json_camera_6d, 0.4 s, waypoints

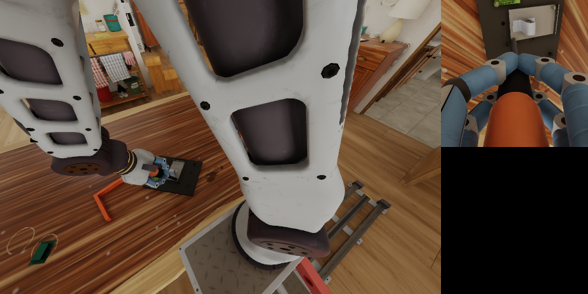R -204 90 496, 16 34 93, 18 -93 31, 0, tips 20 -3 146, 18 8 146, -18 6 146, -18 -6 146. Base. Head -34 50. Camera 1349, 0 -64 -77
{"arm": {"position": [-0.204, 0.090, 0.496], "rotation": [-0.969, -0.121, 0.213, 0.185, -0.932, 0.311], "gripper": 0.000, "thumb": [0.020, -0.003, 0.146], "index": [0.018, 0.008, 0.146], "middle": [-0.018, 0.006, 0.146], "ring": [-0.018, -0.006, 0.146]}, "base": [0.000, 0.000, 0.000], "head": [-0.595, 0.873]}

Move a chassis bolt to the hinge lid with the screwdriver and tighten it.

{"arm": {"position": [-0.202, 0.085, 0.497], "rotation": [-0.975, -0.131, 0.182, 0.185, -0.927, 0.326], "gripper": 0.000, "thumb": [0.018, 0.008, 0.140], "index": [0.018, -0.008, 0.138], "middle": [-0.018, -0.010, 0.137], "ring": [-0.018, 0.010, 0.138]}, "base": [0.000, 0.000, 0.000], "head": [-0.583, 0.873]}
